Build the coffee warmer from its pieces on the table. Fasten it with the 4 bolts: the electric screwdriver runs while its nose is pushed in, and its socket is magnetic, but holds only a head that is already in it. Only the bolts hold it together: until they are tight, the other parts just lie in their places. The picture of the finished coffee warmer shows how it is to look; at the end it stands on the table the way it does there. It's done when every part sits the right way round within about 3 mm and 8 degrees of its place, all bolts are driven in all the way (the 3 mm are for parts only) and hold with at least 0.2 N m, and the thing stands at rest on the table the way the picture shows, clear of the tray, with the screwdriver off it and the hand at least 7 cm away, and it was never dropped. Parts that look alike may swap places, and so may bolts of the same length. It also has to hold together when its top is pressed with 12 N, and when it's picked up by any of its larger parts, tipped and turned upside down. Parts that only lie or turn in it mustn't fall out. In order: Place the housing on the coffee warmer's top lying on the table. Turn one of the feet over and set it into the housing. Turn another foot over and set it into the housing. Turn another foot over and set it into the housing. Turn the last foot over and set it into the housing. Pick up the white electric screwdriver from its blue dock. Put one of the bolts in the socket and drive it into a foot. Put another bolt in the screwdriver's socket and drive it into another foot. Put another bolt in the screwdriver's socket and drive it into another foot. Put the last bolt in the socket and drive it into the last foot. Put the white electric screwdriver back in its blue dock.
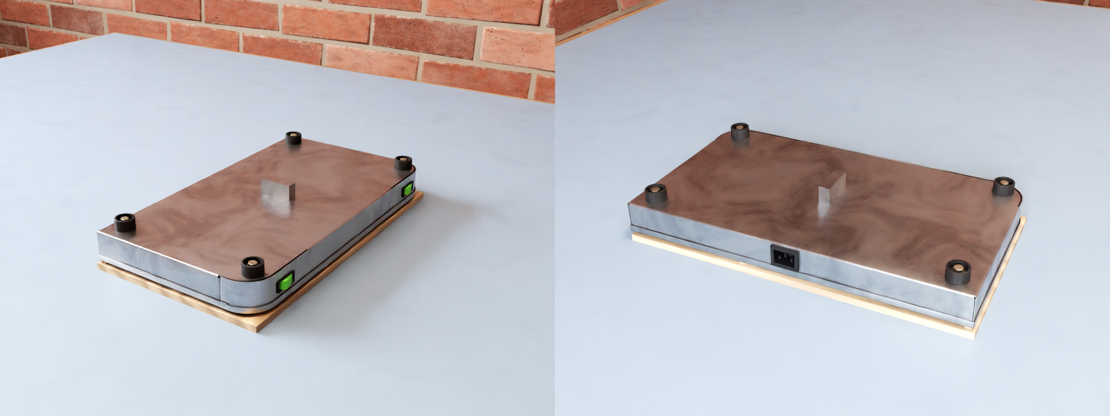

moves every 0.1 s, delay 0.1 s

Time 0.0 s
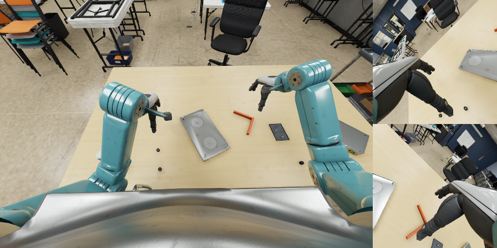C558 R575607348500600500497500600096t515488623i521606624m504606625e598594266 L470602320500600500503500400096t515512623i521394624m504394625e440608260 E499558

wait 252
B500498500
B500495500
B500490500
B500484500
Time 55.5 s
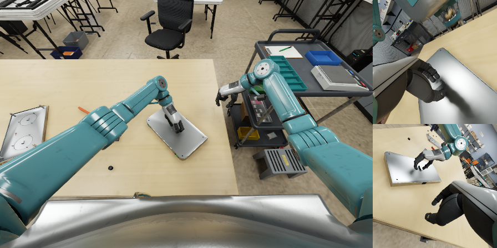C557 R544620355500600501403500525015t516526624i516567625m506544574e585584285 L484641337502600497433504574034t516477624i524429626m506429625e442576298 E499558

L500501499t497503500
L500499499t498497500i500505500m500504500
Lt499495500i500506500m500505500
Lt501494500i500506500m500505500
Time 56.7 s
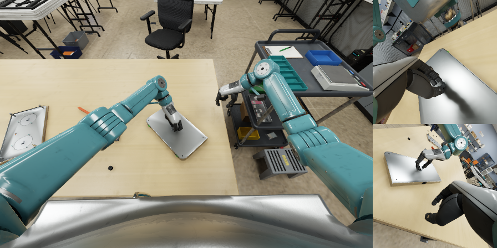C557 R544620355500600500403500525015t516526624i516567625m506544574e585584285 L484640336503600496433505574010t515469625i524445626m506443626e441576297 E499558

Li499502499m500505500
Lt500498500i499505499m500501500
Lt501492498i498506498m500502498
Lt501486496i498508497m500504497
Lt502484495i497509496m500505496
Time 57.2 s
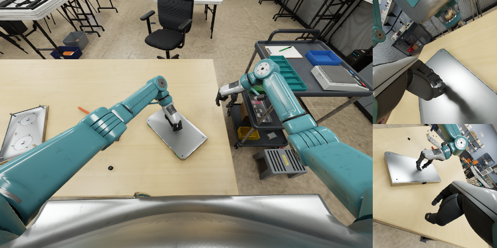C557 R544621355500600500403500525015t516526624i516567625m506544574e585584285 L484641336503600496433505574006t515468624i524448626m506447625e441576297 E499558

Li497510496m499505497
hold
hold
Lm500505498
Li497511496
hold
Lt501486496
hold
Lt501485496
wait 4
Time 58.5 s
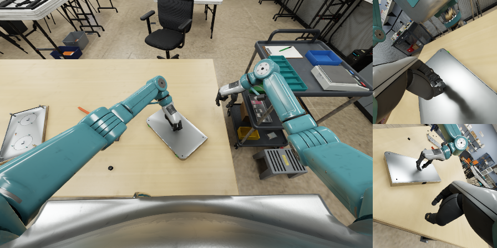C557 R544621355500600500403500525015t516526624i516567625m506544574e585584285 L484641336503600496433505574005t515468624i525448626m506447625e441576297 E499558

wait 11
Lm500504498
L499498500
L499496500
L500493500
L500488500
L500483499i497510496
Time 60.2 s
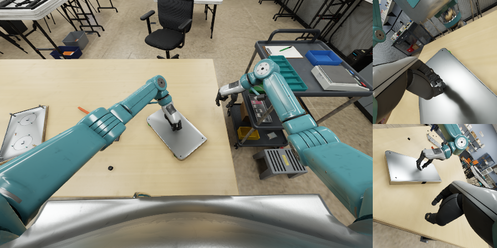C557 R544621355500600500403500525015t516526624i516567625m506544574e585584285 L483640336503600496433505574005t514468624i525448626m507446625e440576297 E499558

L498478499500499500500t503485495m499506497
L494476499500496500500i497508497m499507497e479502498
L489477498500493500500e470502497
L483481495500489500500t505485495e462504493
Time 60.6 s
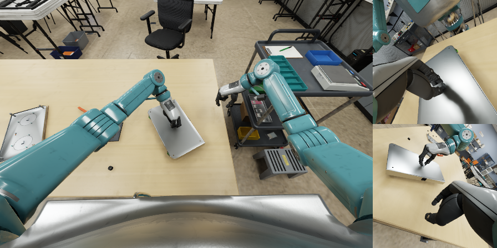C557 R544621355500600500403500525015t516526624i516567625m506544574e585584285 L482632336503600497431504572005t513468624i525450626m507445625e434577297 E499558

L478484493500485500500
L474486491499483500500
L473486491499483500500i497510496
L474487491500482499500
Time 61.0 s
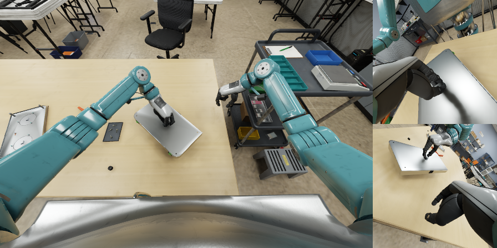C557 R544620355500600500403500525015t516526624i516567625m506544574e585584285 L474625333503600497418504557005t514467624i524448626m507446625e418580292 E499558

L474487491500482499500
L474488490500482500500
L474488491500483500500i497509497
L477490492499485500500
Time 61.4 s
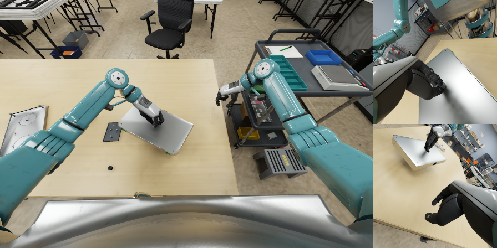C557 R544620355500600500403500525015t516526624i516567625m506544574e585584285 L462620330504600499406504534005t514468624i524449626m507446625e403582282 E499558

L481491493499487500500
L487493495500490500500
L491495497500494500500
L496497499
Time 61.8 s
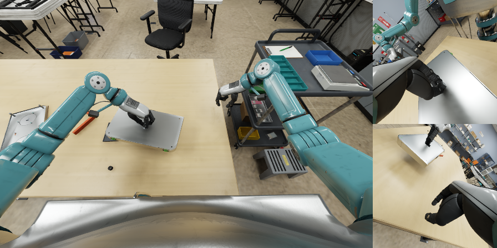C557 R544620355500600500403500525015t516526624i516567625m506544574e585584285 L454617327504600499401504515005t515468624i524448626m507447625e394582275 E499558

L499498499
hold
hold
hold
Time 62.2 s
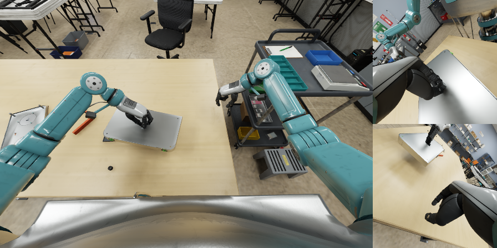C557 R544620355500600500403500525015t516526624i516567625m506544574e585584285 L453616326504600499401505513005t515468624i524448626m507447625e392582274 E499558

hold
hold
B500503500
B500508500
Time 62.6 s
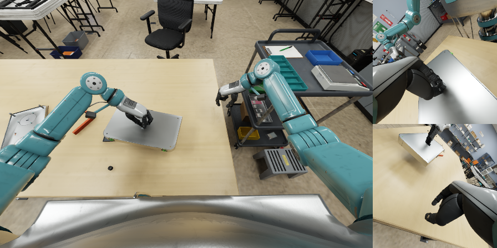C557 R544620355500600500403500525015t516526624i516567625m506544574e585584285 L453616326504600499401505513005t515468624i524448626m507447625e392582274 E499558

Li498509497 B500513500
B500519499
B500525499
B500531499
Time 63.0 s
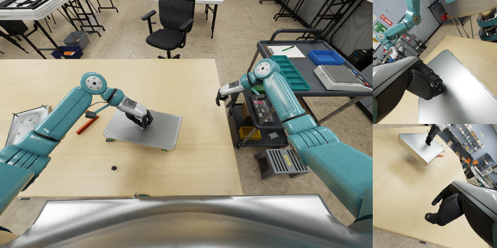C558 R543622354500600500402500522015t516526624i516567625m506544574e586585284 L453618323504600499401504510005t515468624i524448626m507447625e394584268 E499558

B500536499
B499541499
B499546499
B500550499
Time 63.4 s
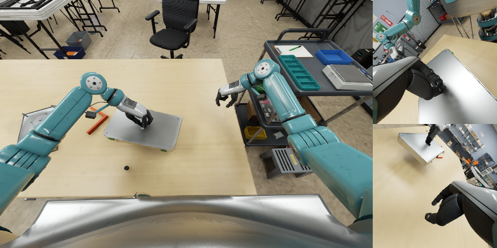C558 R544622353500600500403500522015t516526624i516567625m506544574e587585284 L454618322504600499401504510005t515468624i525449626m507446625e395584268 E499558

B500554498
B500557498
Li498508497 B500561498
B500564499
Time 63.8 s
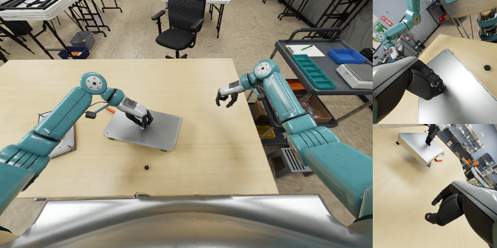C558 R545619354500600500403500523015t516526624i516567625m506544574e587583284 L455615324504600499401504511005t515468624i525449626m507446625e395581270 E499558

B499566498
Lt503484495i497507498 B499568498
Li497506498 B500570498
B500571498
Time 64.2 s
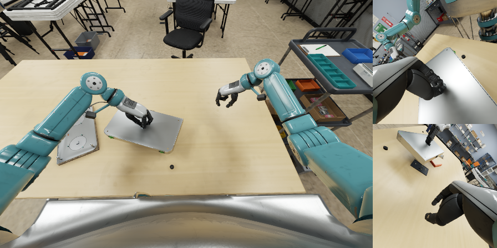C558 R536620352500600500403500523015t516526624i516567625m506544574e579583283 L446616322504600499401504511005t514468624i525450626m507446625e386582268 E499558

Lt504484495m499507496 B500572498
B499572498
B499572498
Lm499506497 B500571498
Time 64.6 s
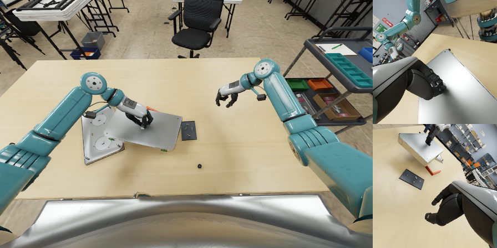C558 R540622354500600500402500522015t516526624i516567625m506544574e583585285 L450617323504600499401505510005t515468624i524449626m506447625e391583269 E499558

B500570498
B500568498
B500566498
B499563499
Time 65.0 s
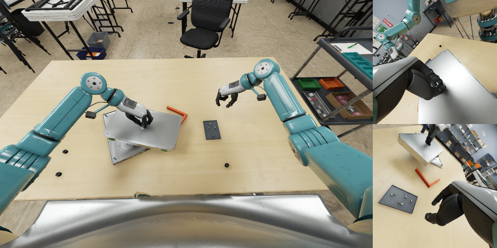C558 R543619350500600500403500523015t516526624i516567625m506544574e586582281 L453615320505600499401505511005t515468624i524449626m506447625e394581266 E499558

B499560499
B500557498
B500554498
B500549499
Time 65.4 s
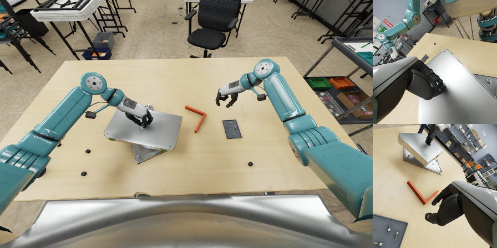C558 R544622355500600500403500524015t516526624i516567625m506544574e586585285 L454618326505600499401505512005t515468624i524449626m506447625e394584273 E499558

B500544499
B500540499
B500535499
B500530499
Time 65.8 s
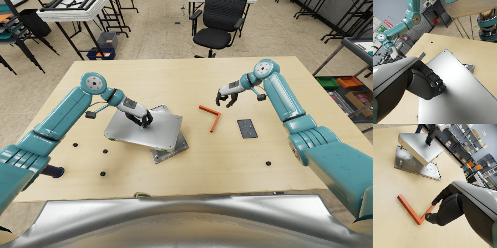C558 R540618354500600500402500521015t516526624i516567625m506544574e584582286 L451614322505600499401505509005t515468624i524449626m506447625e392580268 E499558

B499524499
B499518499
B500512500
B500507500
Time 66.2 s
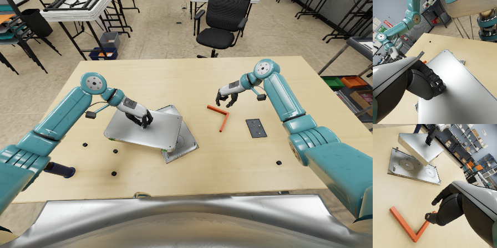C558 R545623357500600500403500523015t516526624i516567625m506544574e588587288 L455619326505600499401505511005t515468624i524449626m506447625e396585273 E499558

hold
hold
Lt503484495m500505497
hold
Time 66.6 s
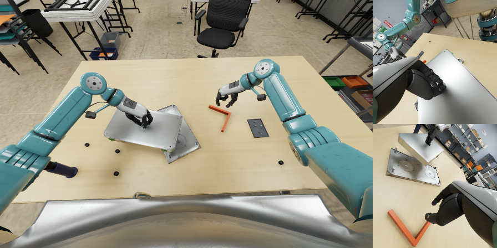C557 R546619354500600500403500524015t516526624i516567625m506544574e588582284 L456615324504600499401505512005t515468624i524449626m506447625e396581271 E499558

hold
hold
Lm499506497
hold
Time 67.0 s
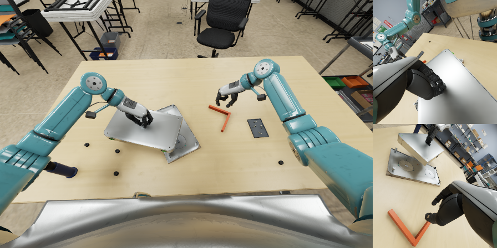C557 R546619354500600500403500524015t516526624i516567625m506544574e588582284 L456615324504600499401505512005t515468624i524449626m506446625e396581271 E499558

hold
Lm500506497
hold
hold
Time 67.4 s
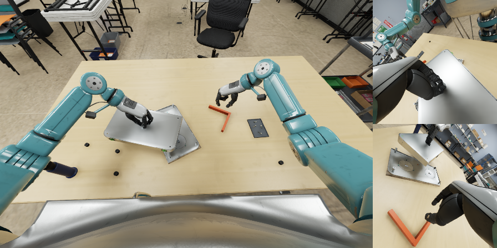C557 R546619354500600500403500524015t516526624i516567625m506544574e588582284 L456615324504600499401505512005t515468624i524449626m506446625e396581271 E499558

hold
hold
hold
hold
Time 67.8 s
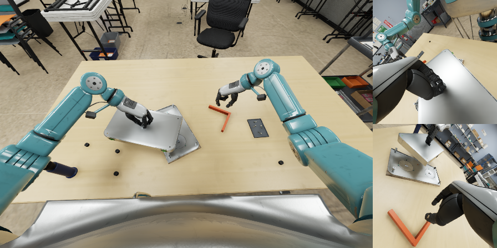C557 R546619354500600500403500524015t516526624i516567625m506544574e588582284 L456615324504600499401505512005t515468624i524449626m506446625e396581271 E499558

hold
hold
hold
hold
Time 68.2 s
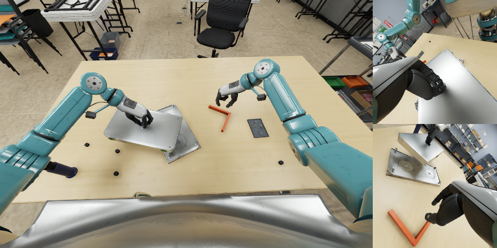C557 R546619354500600500403500524015t516526624i516567625m506544574e588582284 L456615324504600499401505512005t515468624i524449626m506446625e396581271 E499558

hold
hold
hold
hold
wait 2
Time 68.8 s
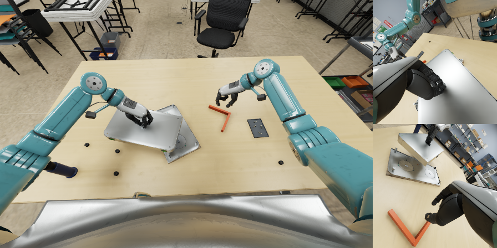C557 R546619354500600500403500524015t516526624i516567625m506544574e588582284 L456615324504600499401505512005t515468624i524449626m506446625e396581271 E499558

hold
Li498506498
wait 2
Li498507498
hold
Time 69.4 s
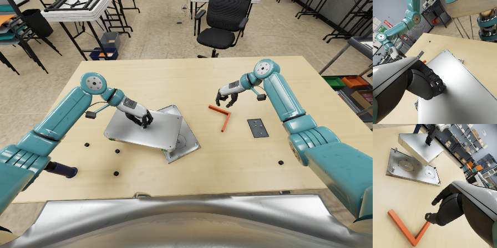C557 R546619354500600500403500524015t516526624i516567625m506544574e588582284 L456615324504600499401505512005t515468624i524448626m506446625e396581271 E499558

hold
hold
Li498508497
Lt502485495
